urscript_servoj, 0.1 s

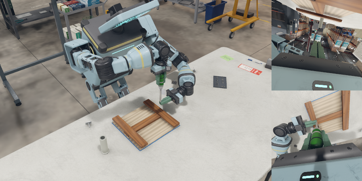R joints 128 7 -86 84 -79 97 -97, 481 26 296, 0 0 -100, -9 -100 0, 31. L joints 66 35 -56 87 136 -57 92, 483 35 136, -12 -99 -9, 99 -12 0, 1. Torso joints 417. Base. Camera 1340 -779 1122, -65 47 -60, 61 79 -4
servoj([2.2280, 0.1247, -1.5016, 1.4599, -1.3709, 1.6917, -1.6934]) # right
rq_move(183) # right
servoj([1.1492, 0.6078, -0.9724, 1.5202, 2.3753, -0.9868, 1.5984]) # left
rq_move(252) # left
set_torso([0.417])
set_base([0.000, 0.000, 0.0000])

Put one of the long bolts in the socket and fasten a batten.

servoj([2.2387, 0.1268, -1.5163, 1.4611, -1.3581, 1.6789, -1.3475]) # right
rq_move(254) # right
servoj([1.1477, 0.6081, -0.9722, 1.5210, 2.3754, -0.9861, 1.5981]) # left
rq_move(255) # left
